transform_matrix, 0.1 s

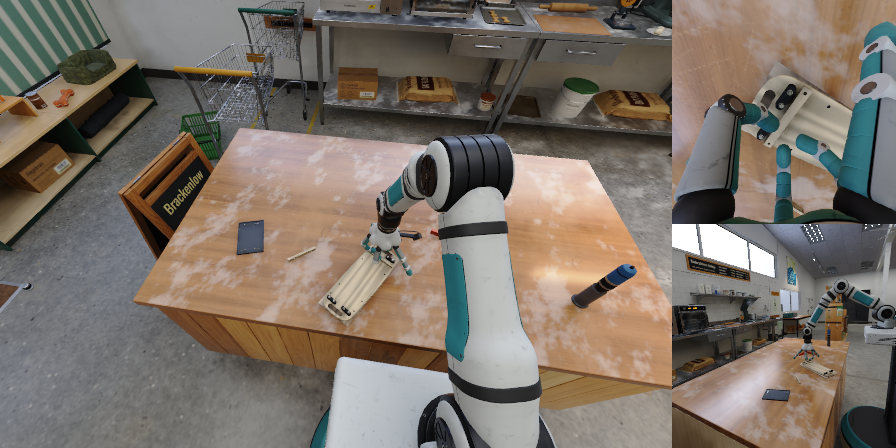R 581 126 49, 0 0 -100, -58 81 0, 28, tips 0 -22 133, 110 -36 132, 13 18 133, -13 18 132, -110 -36 132. Base. Camera 18 199 900, 61 9 -78, 15 -99 0
matrix: -0.814 -0.581 0.000 0.581 -0.581 0.814 -0.003 0.126 0.002 -0.003 -1.000 0.049; gripper: 0.028; thumb: 0.000 -0.022 0.133; index: 0.110 -0.036 0.132; middle: 0.013 0.018 0.133; ring: -0.013 0.018 0.132; little: -0.110 -0.036 0.132
base: 0.000 0.000 0.000

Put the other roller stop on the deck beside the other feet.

matrix: -0.954 -0.300 0.003 0.585 -0.301 0.954 -0.004 0.125 -0.002 -0.005 -1.000 0.056; index: 0.112 -0.037 0.130; middle: 0.013 0.018 0.132; little: -0.112 -0.036 0.130
